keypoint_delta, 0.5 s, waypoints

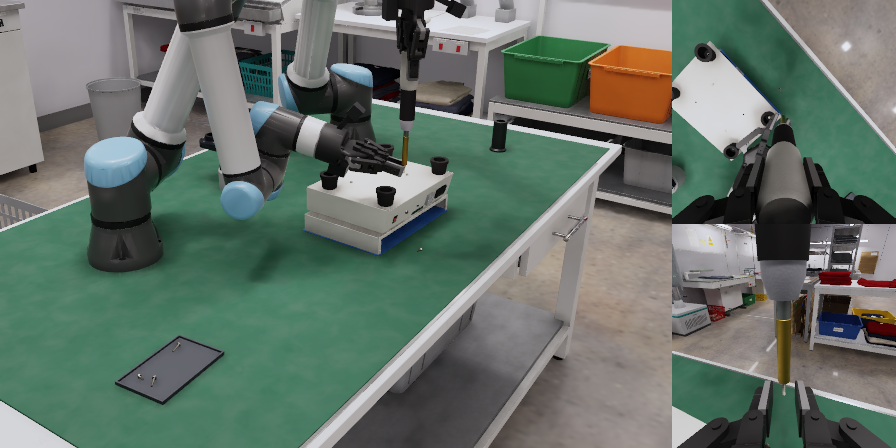R 113 508 1349, 94 26 -24, -25 0 -97, 20. L 138 308 1343, -1 100 -1, 20 -1 -98, 34. Camera 704, 0 43 90, 100 -1 0

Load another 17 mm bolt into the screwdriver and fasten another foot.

R476493499498505499498503499 L500497500498500510502499490
